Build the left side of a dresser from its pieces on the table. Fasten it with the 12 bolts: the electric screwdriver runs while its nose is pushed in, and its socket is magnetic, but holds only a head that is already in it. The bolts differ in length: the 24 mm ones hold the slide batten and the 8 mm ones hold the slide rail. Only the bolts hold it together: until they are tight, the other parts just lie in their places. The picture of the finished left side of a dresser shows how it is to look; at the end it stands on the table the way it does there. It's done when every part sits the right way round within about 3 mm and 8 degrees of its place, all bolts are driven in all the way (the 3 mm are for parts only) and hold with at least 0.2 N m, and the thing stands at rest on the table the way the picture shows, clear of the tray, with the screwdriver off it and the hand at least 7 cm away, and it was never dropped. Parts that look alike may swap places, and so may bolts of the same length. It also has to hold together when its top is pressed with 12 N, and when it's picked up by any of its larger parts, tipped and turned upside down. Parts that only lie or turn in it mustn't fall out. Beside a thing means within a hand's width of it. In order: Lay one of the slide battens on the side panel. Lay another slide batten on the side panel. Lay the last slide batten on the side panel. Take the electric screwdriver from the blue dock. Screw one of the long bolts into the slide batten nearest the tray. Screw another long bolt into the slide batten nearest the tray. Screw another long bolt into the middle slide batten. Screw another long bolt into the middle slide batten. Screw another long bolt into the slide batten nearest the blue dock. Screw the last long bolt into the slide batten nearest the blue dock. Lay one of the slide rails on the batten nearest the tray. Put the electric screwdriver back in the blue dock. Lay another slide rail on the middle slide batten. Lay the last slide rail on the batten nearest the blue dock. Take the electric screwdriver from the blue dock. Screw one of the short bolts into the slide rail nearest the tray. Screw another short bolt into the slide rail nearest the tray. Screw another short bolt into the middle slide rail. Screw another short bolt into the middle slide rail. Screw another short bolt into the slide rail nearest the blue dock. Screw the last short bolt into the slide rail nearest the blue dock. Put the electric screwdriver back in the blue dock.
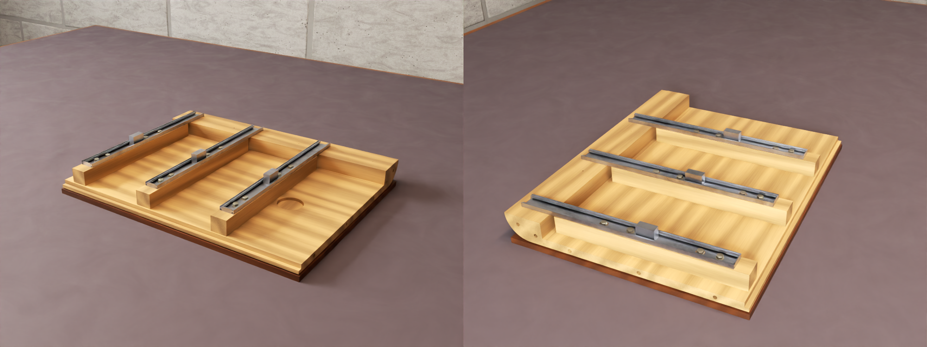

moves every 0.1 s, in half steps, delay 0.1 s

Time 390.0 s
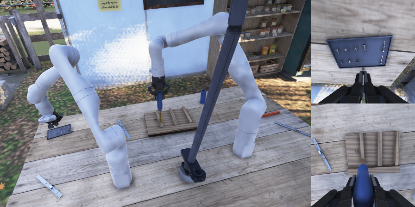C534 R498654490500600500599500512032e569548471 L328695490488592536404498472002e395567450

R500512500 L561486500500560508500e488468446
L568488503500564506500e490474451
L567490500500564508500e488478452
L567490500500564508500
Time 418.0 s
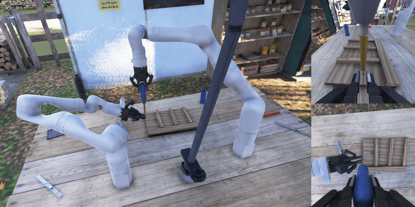C534 R474639491500600500599500516032e550560472 L470687490587547518521499402014e350617425

hold
hold
L496498499
L485498495
L469500492
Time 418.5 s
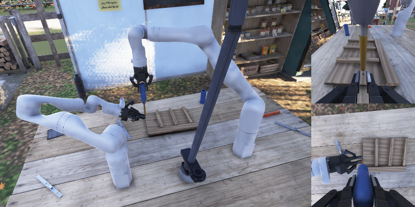C534 R474639491500600500599500516032e550560472 L469687490587547518521499402014e350617424

L451500491498498499500
L437498488489492501500
L429496492473480500500
L430496495460470500500
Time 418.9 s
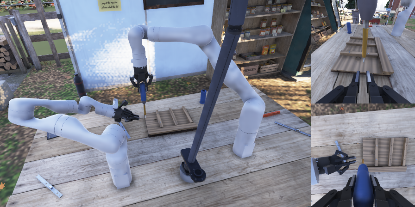C534 R474639491500600500599500516032e550560472 L456687487585549520528490405014e348613413

L434494496452462500500
R504498501 L438492497449460501500
R514496509 L440494498449460501500
R530494518 L442496498451460501500
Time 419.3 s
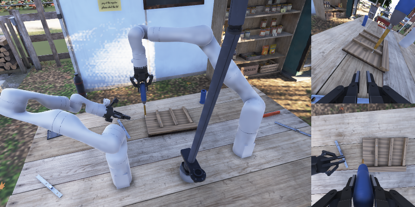C534 R475639491501600500599499516032e551560472 L443685487578557525554458427014e353595407

R551490531500500500500 L442496498451458501500
R569490541 L442494498452456500496
R582490551 L442494498454456498500
R588494555e572470516 L440496498454454498500
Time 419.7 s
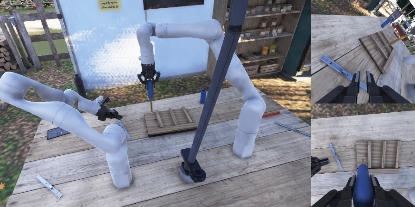C534 R489637500501600500599499516032e562553474 L430684486570566527571438467012e362579407

R590502554 L442496497456454499500
R590506554 L440496498459452498500
R586510552 L439498500459450498500
R579516550 L439498500461450498500
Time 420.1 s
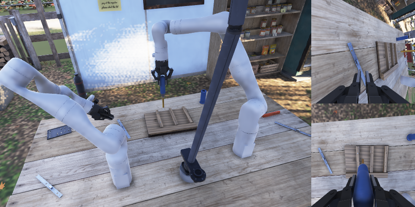C534 R508639512500600500599500516032e577548477 L417683485561574529573433515010e372567408

R560528536 L440496498463448499500
R539538523 L439498495465446497500
R520536510 L443498495467446498500
R507526504 L443500495467446498500
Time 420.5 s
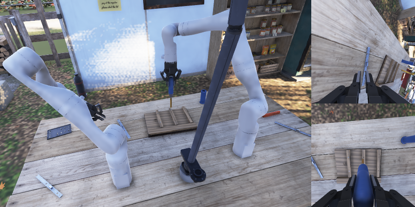C534 R517646517501600500599499516032e582547478 L404683485551580531556442559010e381559411

R500512500 L442500497470444497500
L440500496472442495500
R500498500 L438500497474442496500
L440500498474442496500
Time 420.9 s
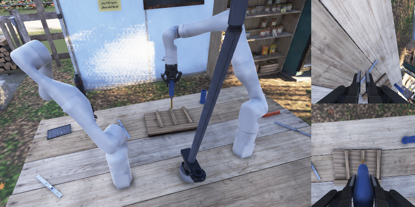C534 R517648517501600500599499516032e582547478 L391682484540586533522456587010e387555415

L442502497477442495500
L444500499480442496500
L440502498480442496500
L440504498483440495500
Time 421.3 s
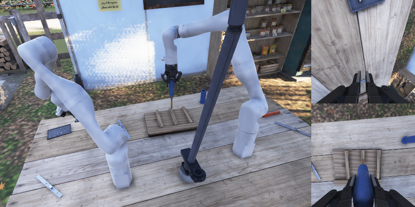C534 R517648517501600500599499516032e582547478 L377683483528590534474473593010e392553419

L439506495485438495500
L439504495487438496500
L439504495487438494500
L441506494490436493500
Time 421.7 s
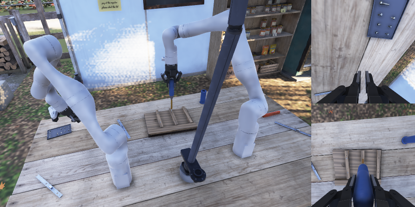C534 R517648517501600500599499516032e582547478 L365684482517592535437483576010e394552423

L440508496492436493500
L438508497494436494500e502506515
L442508498496436492500
L442510497498436493500
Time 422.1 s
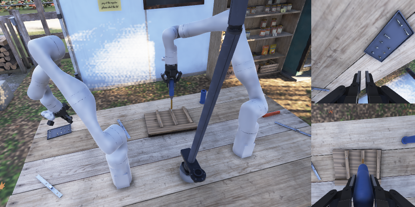C534 R517648517501600500599499516032e582547478 L352685482505593536408490538010e395554427

L443510495500438494500
L439510493502436494500
L437508495504436495500
L440508496504438495500
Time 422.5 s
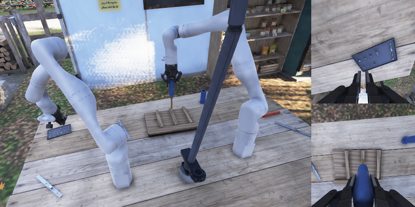C534 R517648517501600500599499516032e582547478 L339687481493593537401496491010e395556431

L445512495502440494500
L454520498502448494500
L470534501501466498500
L484550499500482500500
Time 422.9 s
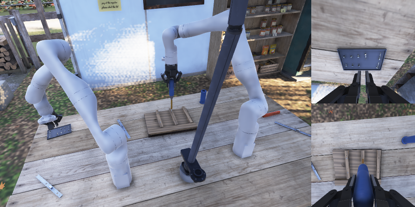C534 R517648517501600500599499516032e582547478 L329692480483593533411500455010e394560438

L495552503
L497544497500498500500
L499532497
L502522501
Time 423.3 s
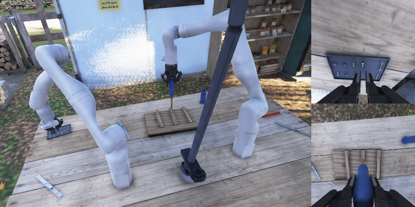C534 R517648517501600500599499516032e582547478 L328701480482593533412500452010e388565440

L502514501
L501510498
L501506498
L502506501
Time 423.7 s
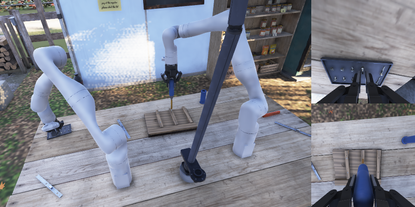C534 R517648517501600500599499516032e582547478 L328704480482593533412500452010e387567440

hold
hold
hold
hold
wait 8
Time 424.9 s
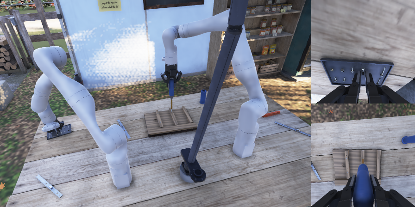C534 R517648517501600500599499516032e582547478 L328704480482593533412500452010e387567440

hold
hold
hold
hold
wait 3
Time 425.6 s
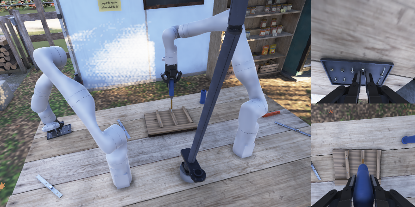C534 R517648517501600500599499516032e582547478 L328704480482593533412500452010e387567440

hold
hold
hold
hold
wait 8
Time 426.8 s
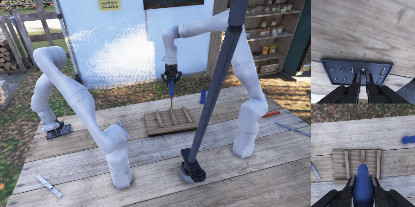C534 R517648517501600500599499516032e582547478 L328704480482593533412500452010e387567440

hold
hold
hold
hold
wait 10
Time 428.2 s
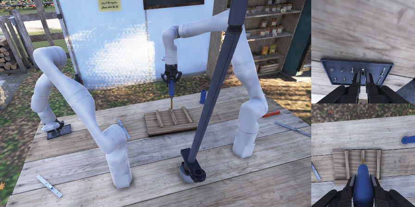C534 R517648517501600500599499516032e582547478 L328704480482593533412500452010e387567440

hold
hold
hold
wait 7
L500502500502500501490
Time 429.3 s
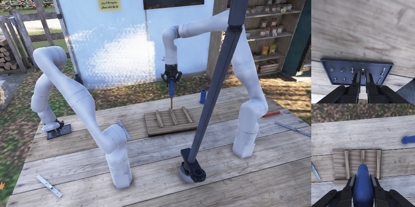C534 R517648517501600500599499516032e582547478 L328704480482593533412500452010e387567440

R499500502
R499502502 L500502500500500500500
R501504503
R501504503
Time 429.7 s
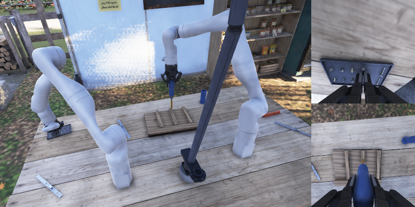C534 R517649517501600500599499516032e582547479 L328704480482592533412500452002e386566439

R501504503 L502502501
hold
R500502500 L502498501
R500500500 L502490501
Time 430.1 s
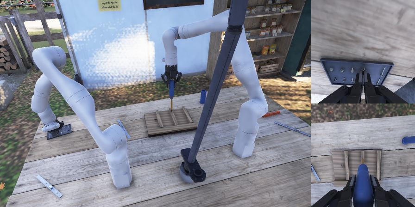C534 R517650518501600500599499516032e582548479 L328704480482592533412500452002e387566439

L500476500
L496460499
L498460499
L501472503
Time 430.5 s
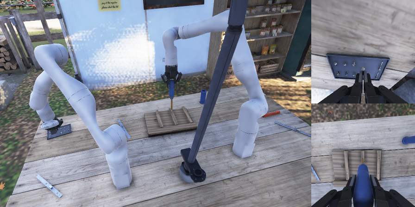C534 R517650518501600500599499516032e581548479 L328697480482592534412500452002e391563439

L499484502
hold
hold
hold
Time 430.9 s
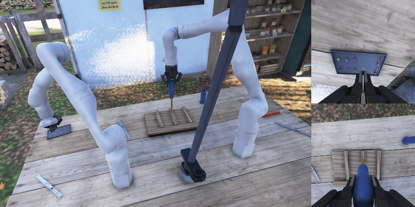C534 R517650518501600500599499516032e581548479 L328695480482592533412500452002e392562439

hold
hold
hold
hold
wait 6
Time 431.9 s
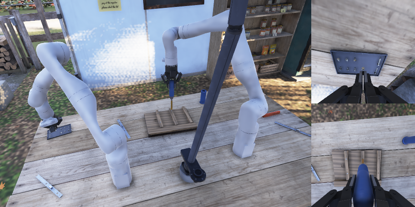C534 R517650518501600500599499516032e582548479 L328695480482592533412500452002e392562439

hold
hold
hold
hold
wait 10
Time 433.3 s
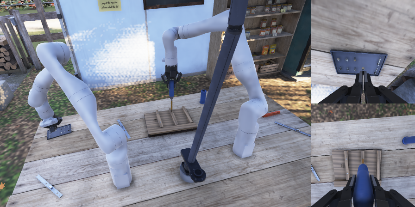C534 R517650518501600500599499516032e582548479 L328695480482592533412500452002e392562439

hold
hold
hold
hold
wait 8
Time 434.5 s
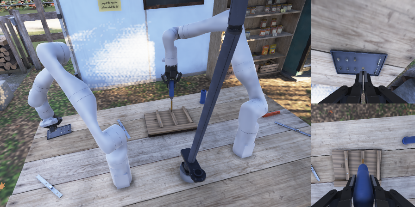C534 R517650518501600500599499516032e582548479 L328695480482592533412500452002e392562439

hold
R500502500
R500508500
R500512500
R500512500
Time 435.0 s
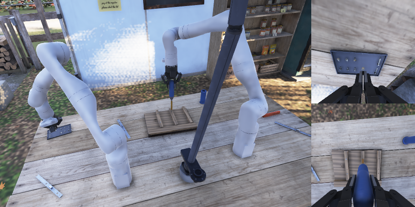C534 R517651518501600500599499516032e581548480 L328695480482592533412500452002e392562439

R498508499
R498506499
R500504500
hold
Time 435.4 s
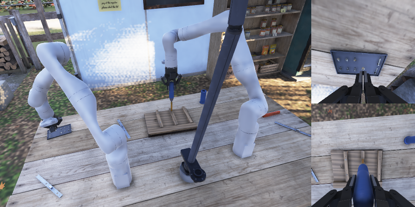C534 R517654518501600500599499516032e581548480 L328695480482592533412500452002e392562439

R500502500
hold
hold
hold
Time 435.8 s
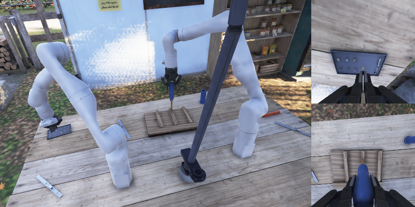C534 R517654518501600500599499516032e581548480 L328695480482592533412500452002e392562439

hold
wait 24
R500504500 L506498500499506502500
R500508500 L516496501499514502500
R500512500 L530492503499530504500
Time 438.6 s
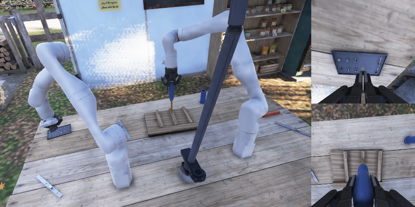C534 R517654518501600500599499516032e581548480 L330695481483592534410499456002e392561438

R500514500 L543490503499546504500
R500514500 L555490505496556505500
L562492503496560505500
L563488505498564506500e496486465
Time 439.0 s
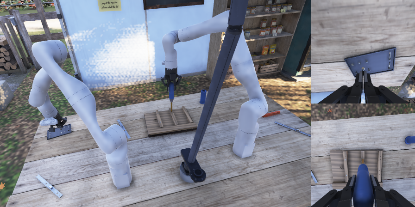C534 R517655518501600500599499516032e580549480 L341693481493593537400494494002e392558432

R501510498 L562488503500564506500
L563490505500564506500
L565490506502562507500
L563492505502562507500
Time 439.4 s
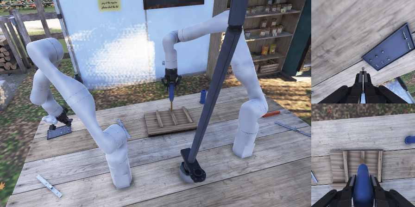C534 R517655518501600500599499516032e580548480 L355691482505593537410489541002e392555426

L564492503504564508500
R500510500 L565492506506564506500
L565492506508562507500
L567492506511562506500
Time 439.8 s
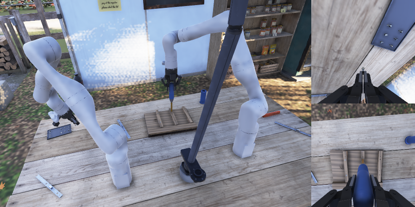C534 R517655518501600500599499516032e580549480 L369689483518592536440482578002e392554423

R500510500 L566492504511562506500
L564494503513560504500
L565494506515560505500
R500510500 L564494503520560504500
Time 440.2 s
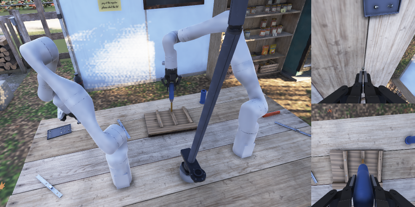C534 R517655518501600500599499516032e580549480 L385687484531589533487469594002e390554419

L566492504522560505500
L566494504522558505500e476512478
L568496505523558505500
R503510499 L566498504526558504500
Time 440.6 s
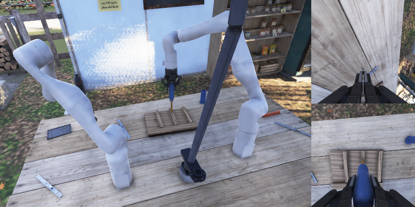C534 R517655518501600500599499516032e580549481 L398686485540586532525456586002e386556415

L564496503529558503500
L562496503530556503500
R500510500 L562498503530554503500
L564500503533554502500
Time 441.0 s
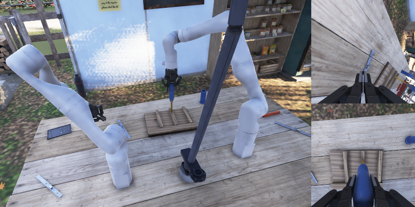C534 R517656518501600500599499516032e581549480 L411686486551580531558441557002e379561412

L566498504535554501500
L563498505537552501500
R501510498 L565500506537550501500
L566502504539548502500
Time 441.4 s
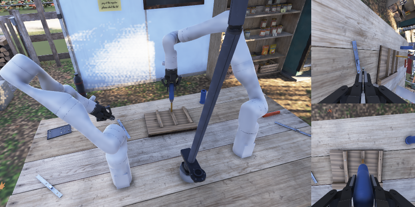C534 R517656518501600500599499516032e580549480 L425686487562573529573433513002e370570410

R500510500 L564502503541548502500
L561502505544546501500
L561502505546544502500
L564502503546544502500
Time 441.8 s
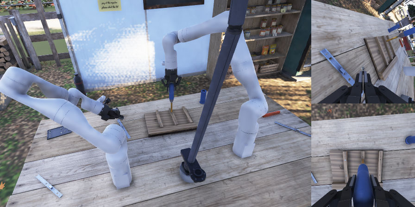C534 R517656518501600500599499516032e580549481 L439686488571565528571438465002e360583410

R501510498 L568502503546542500500
L568502505548542500500
L565502508548540500500
R500510500 L563504507548540500500
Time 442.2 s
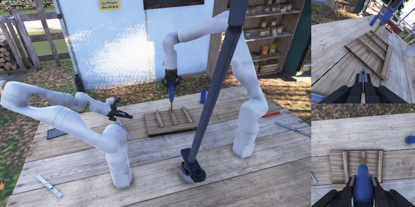C534 R517656518501600500599499516032e580549480 L453687489579556526553459426002e353599414

L563504505549540499500
R500512500 L561504505547538498500
L558506503544534499500
L544504501534526500500
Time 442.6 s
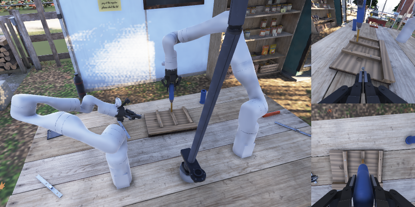C534 R517656518501600500599499516032e580549481 L467688490586548520528490405002e349617421

L527502500521516498500
L513500500511508499500
hold
L500500500
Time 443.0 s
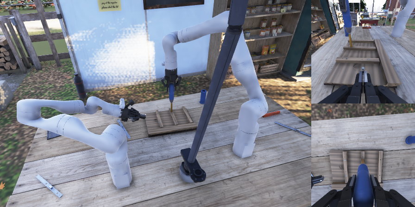C534 R517656518501600500599499516032e580549481 L470688490587545518521500402002e349623424

hold
hold
hold
hold
